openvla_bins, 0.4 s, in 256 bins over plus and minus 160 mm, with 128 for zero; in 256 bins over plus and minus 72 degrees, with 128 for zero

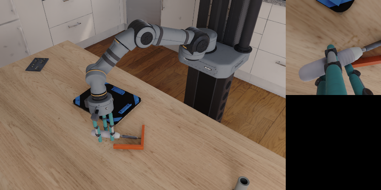R -162 183 1119, 6 88 48, 81 -32 48, 45. Base. Camera 1651, 0 -77 -64

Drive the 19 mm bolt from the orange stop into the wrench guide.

130 130 130 128 128 128 60 128 128 128
